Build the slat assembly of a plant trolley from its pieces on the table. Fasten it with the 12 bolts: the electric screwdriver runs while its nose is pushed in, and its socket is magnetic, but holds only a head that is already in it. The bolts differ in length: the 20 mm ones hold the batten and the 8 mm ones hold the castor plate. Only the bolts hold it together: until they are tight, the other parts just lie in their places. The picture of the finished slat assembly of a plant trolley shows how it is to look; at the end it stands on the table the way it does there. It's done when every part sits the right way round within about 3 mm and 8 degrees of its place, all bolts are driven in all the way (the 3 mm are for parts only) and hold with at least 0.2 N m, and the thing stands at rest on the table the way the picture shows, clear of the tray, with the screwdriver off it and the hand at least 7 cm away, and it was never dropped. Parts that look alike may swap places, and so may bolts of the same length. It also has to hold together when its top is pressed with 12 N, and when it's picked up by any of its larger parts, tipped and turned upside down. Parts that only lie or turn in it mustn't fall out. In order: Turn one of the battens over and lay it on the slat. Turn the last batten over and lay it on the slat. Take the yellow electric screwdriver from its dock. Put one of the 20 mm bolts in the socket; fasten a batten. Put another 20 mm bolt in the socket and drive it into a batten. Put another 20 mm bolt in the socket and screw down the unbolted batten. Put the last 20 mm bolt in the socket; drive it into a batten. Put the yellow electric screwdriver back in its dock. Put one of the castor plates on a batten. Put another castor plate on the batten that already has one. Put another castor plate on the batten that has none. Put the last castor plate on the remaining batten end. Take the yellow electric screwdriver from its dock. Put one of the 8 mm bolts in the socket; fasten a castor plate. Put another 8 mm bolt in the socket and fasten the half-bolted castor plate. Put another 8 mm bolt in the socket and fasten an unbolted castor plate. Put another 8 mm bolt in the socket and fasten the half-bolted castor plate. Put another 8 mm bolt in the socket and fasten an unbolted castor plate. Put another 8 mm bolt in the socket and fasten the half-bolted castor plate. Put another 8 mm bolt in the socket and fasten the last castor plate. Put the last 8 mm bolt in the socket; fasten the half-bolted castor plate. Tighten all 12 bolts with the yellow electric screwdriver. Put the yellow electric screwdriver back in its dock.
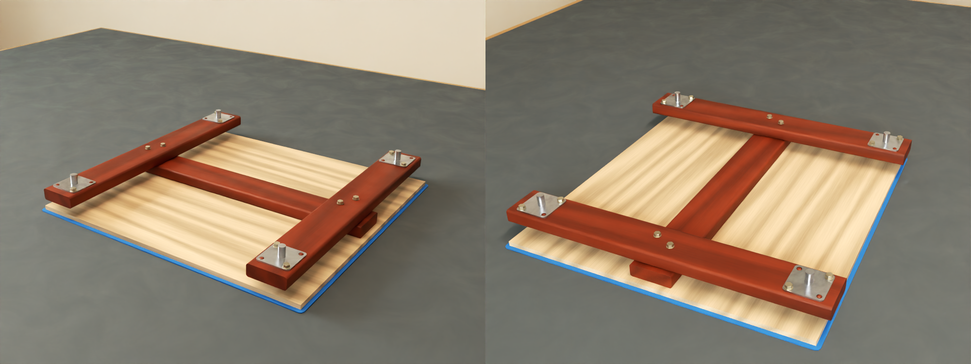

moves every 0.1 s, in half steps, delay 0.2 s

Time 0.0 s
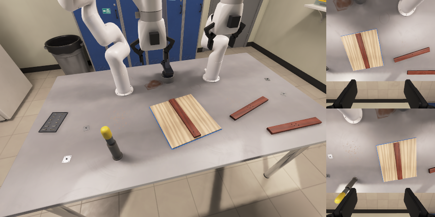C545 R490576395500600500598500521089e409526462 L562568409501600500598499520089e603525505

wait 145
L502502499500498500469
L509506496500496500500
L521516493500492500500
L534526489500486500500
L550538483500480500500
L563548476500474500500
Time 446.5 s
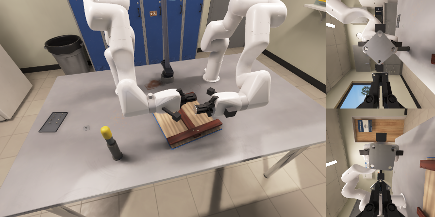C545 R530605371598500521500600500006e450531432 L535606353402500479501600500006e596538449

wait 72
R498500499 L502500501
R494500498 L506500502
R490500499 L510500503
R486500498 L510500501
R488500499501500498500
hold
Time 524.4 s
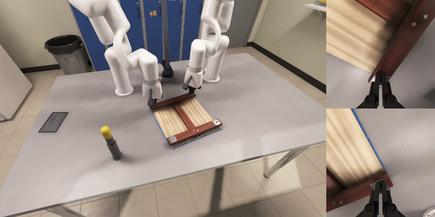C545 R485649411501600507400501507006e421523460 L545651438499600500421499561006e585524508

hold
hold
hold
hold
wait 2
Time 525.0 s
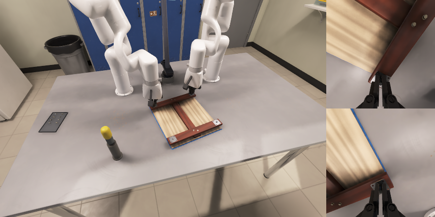C545 R485650411501600507400500507006e422523460 L545651438499600500421499561006e585524508

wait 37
R500502500
R500504500 L498502499
R498504499 L498504499
R498504499 L500504500
R500506500 L500504500
L500506500
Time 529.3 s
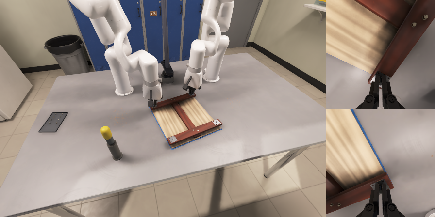C545 R485651411501600507400500507006e423523459 L545651438499600500421499561006e585524507

R500506500 L500504500
L499502502
hold
hold
hold
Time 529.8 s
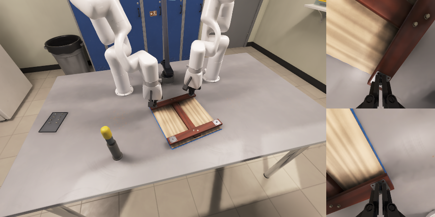C545 R485651411501600507400500507006e424523459 L545652438499600500421499561006e585524506

hold
hold
hold
hold
hold
L500502500
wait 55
R500504500500500500514 L500502500500500500514
R500504500500500500511 L500502500500500500511
hold
hold
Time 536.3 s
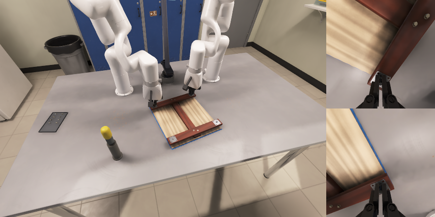C545 R485652411501600507400500507009e424523459 L545652438499600500421499561007e585524506

hold
R500496500 L502498501
R500490500 L500494500
R501478498 L498486499
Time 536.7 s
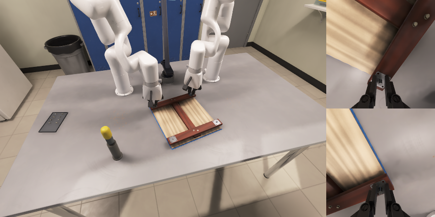C545 R485652411501600507400500507017e424523459 L545652438499600500421499561017e585524506

R500466494499498502533 L498476499
R498458483502492507500 L500468500
R491456471505486512500 L502464501
R487456451509478519500 L502464501
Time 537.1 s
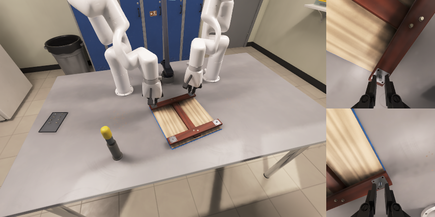C545 R485646411500600507400499505020e420524461 L545649438499600500421499561017e586525510

R479464434513468528500 L502472501
R475474416520460534500 L500480500
R472482405523458537500 L500488500
R469484400527456537500
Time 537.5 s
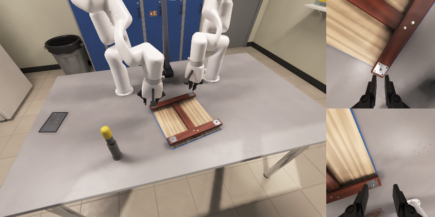C545 R482638399482598512402484485050e425523458 L545642438499600500421499561017e588527518

R467484402532456536500 L500498500
R467484400536458537500e614550425
R471484403536462537500
R469484400540462536500
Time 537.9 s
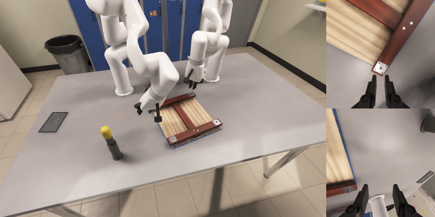C545 R475634378453586521419468450050e448527443 L545640438499600500421499561017e588527519

R469484402542464534500
R468484404545468533500
R471482401547470534500
R467484402547474532500
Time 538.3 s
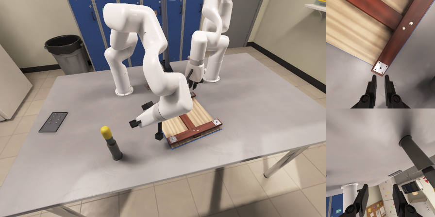C545 R469630357428563527445471422050e468542426 L545640438499600500421499561017e588527519

R466488412546478529500
R463494432539484525500
R464498451532490521500
R466502472519494514500
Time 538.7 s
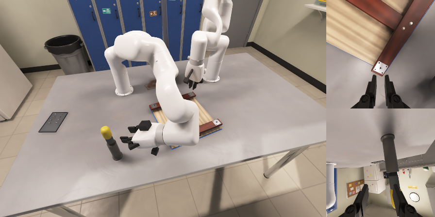C545 R462627338412537530465491407050e476567409 L545640438499600500421499561017e588527519

R468506487511496507500
R476504497
R483504502
R491504502
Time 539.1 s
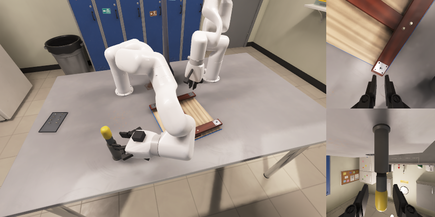C545 R455627333408526530469500405050e475578403 L545640438499600500421499561017e588527519

R498502501
hold
hold
hold
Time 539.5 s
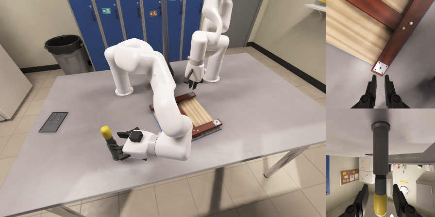C545 R453628333408526530469500405050e475576404 L545640438499600500421499561017e588527519

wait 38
R493502502
R486504505
R477506508
R470506510
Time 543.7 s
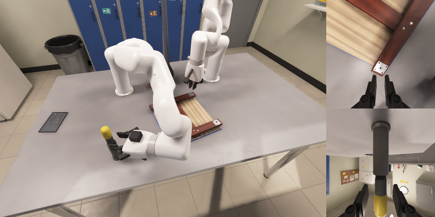C545 R452628333408526530469500405050e475576404 L545640438499600500421499561017e588527519

R471506509
R475506508500500500460
R484504504500500500460
R491502502500500500460
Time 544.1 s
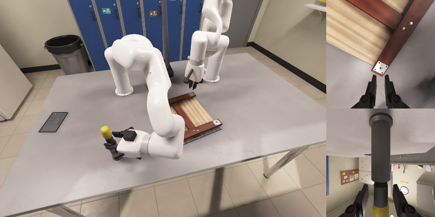C545 R447630335408526530469500405050e474570405 L545640438499600500421499561017e588527519

R496500501500500500460
R498500499500500500465
hold
hold
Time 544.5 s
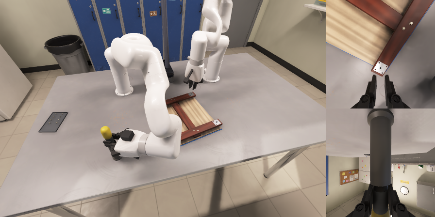C545 R445630336408526530469500405029e473569406 L545640438499600500421499561017e588527519

hold
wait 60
R500496500
R500490500
R502478501
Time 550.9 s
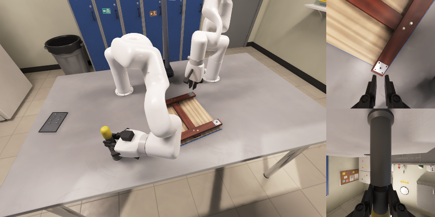C545 R445630336408526530469500405029e473569406 L545640438499600500421499561017e588527519

R502468501 L501500498500500500539
R502456501 L498494493
R500448500 L494486486
R501438498 L488474474500498500500
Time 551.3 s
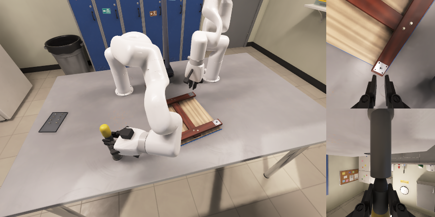C545 R445626336408526530469500405029e473567407 L545640438499600500421499561017e588527519

R500434500 L488462461500496500500
R500428500 L481444447500496500500
R503426503 L478434438501496498500
R509434511498506499500 L473426430500494500500
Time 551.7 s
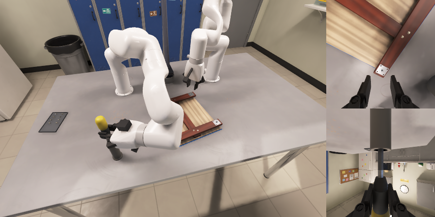C545 R445613336408526530469500405029e471562409 L543635432499600500420499560045e587526516

R519450520497516497500 L475430433
R530470535497526495500 L474428429500494500500
R539482548495534495500 L474426429501494498500
R550500559495542495500 L477430432501496498500
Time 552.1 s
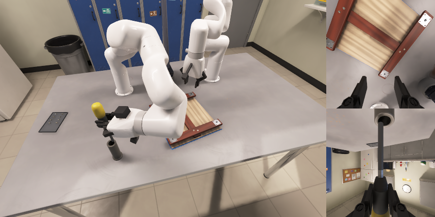C545 R447600338410528534464499407029e471559410 L538620418499600500418499557056e585524507

R558512568496552493500 L478428430500496500500
R559518572496556493500 L476428429500494500500
R561518573496556493500 L475426427500494500500
R565520566497556495500 L474428429500496500500
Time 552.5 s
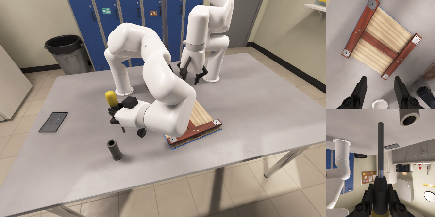C545 R458599350425534557439498421029e471566405 L533604403499600500416499554056e585523494

R568520556499556496500 L475432431501496498500
R571520542501556496500 L474438435501496498500
R578518532501558496500 L477444440500496500500
R585520517504558495500 L482464452500496500500
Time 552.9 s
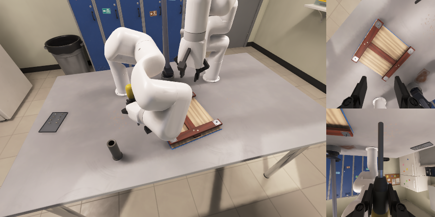C545 R472603363454538580413499451029e467569401 L528589387500600500414500550056e585525477

R589518508505558495500 L485484463
R591518500507556498500 L489506478500498500500
R594516499509556498500e501478511 L493518488
R594514499509556496500 L495520495
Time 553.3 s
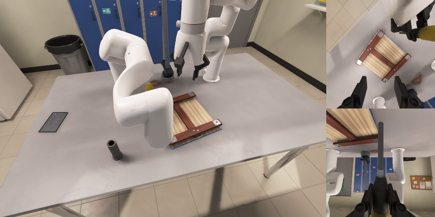C545 R489607368490538592401501489029e463569399 L524580377500600500412500548056e583530463

R596514499511554497500 L501520498
R582512504511546499500 L502510501
R570510509509536498500 L500504500
R553506512505526497500
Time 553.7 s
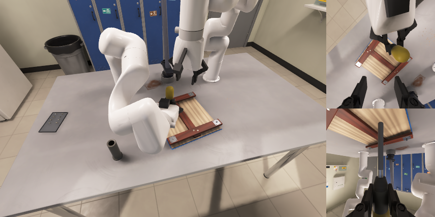C545 R509610367527531591404501528029e464564402 L523584375500600500412500547056e583531462

R538504519504518499500
R523502521
R514500518
R507500512
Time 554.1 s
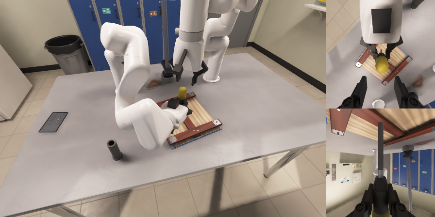C545 R521612370545526586411500546029e466557408 L523585375500600500412500547056e583531462

R504498509e508496508
hold
hold
hold
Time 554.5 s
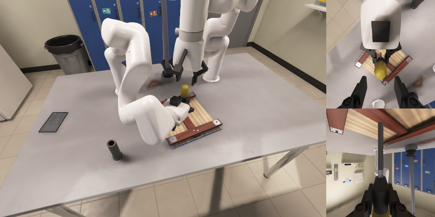C545 R523612373546526585412500547029e467555410 L523585375500600500412500547056e583531462

hold
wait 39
L500502500
L500508500
L500518500
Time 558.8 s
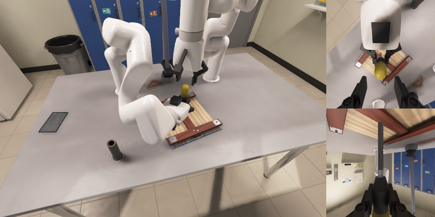C545 R523612374546526585412500547029e467555411 L523585375500600500412500547056e583531462

L501526498
L501534498
L501538498
L498536499
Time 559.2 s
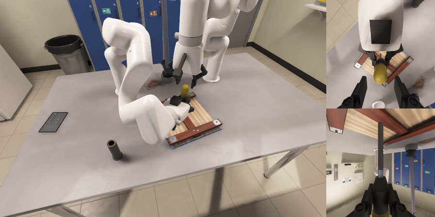C545 R523612374546526585412500547029e467555411 L523589375500600500412500547056e583531462

L498532499
L500532500
L501524498
L500516500500500500460
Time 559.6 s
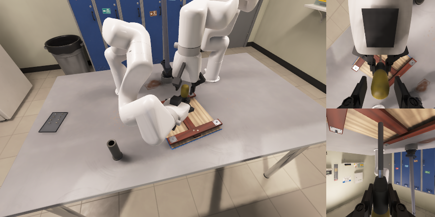C545 R523612374546526585412500547029e467555411 L523597375500600500412500547056e583531462

L500508500500500500460
L500506500500500500460
L500502500500500500460
L498500499500500500460
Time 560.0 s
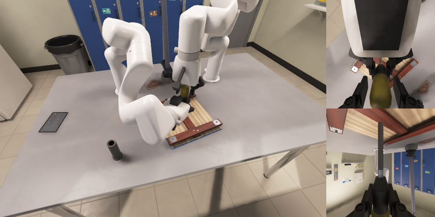C545 R523612374546526585412500547029e467555411 L523600374500600500412500547048e583531461

L500500500500500500465
R500500500 L500500500
hold
hold
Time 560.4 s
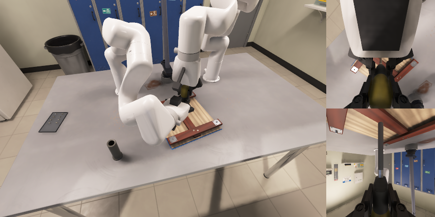C545 R523612374546526585412500547029e467555411 L523601374500600500412500547034e583531461

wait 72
R500500500500500500519
hold
hold
hold
hold
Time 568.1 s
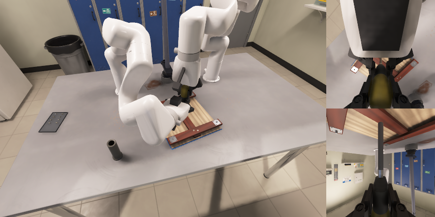C545 R523612374546526585412500547030e467555411 L523601374500600500412500547034e584531461

hold
hold
R497500495
R493496488
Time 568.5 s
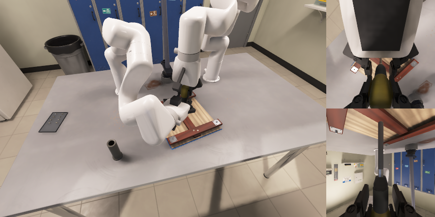C545 R523612374546526585412500547048e467555411 L523601374500600500412500547034e583531461

R487492478
R483490470
R470492467499502502500
R457492467497502503500
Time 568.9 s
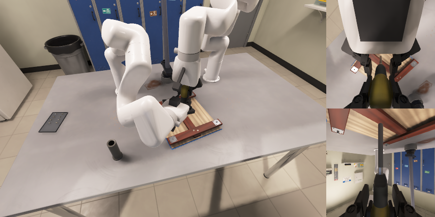C545 R521611371546526585412500547048e466556409 L523601374500600500412500547034e584531461

R441496473495504509500
R430502489494504513460
R415504501491506518500e491464525
R406506509488506520500
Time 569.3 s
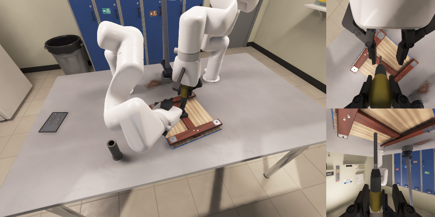C545 R512609365546529584413498549048e462557406 L523601374500600500412500547034e583531461

R402510517488506522500
R400510516488506522500
R400508516485508523500
R398510516485508523500e485460539
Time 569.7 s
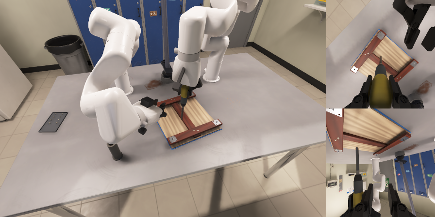C545 R492611366545542579416490554027e460548412 L523601374500600500412500547034e583531461

R394510516486508521500
R395512519488508522500
R396510517488510522500
R398510518486510521500
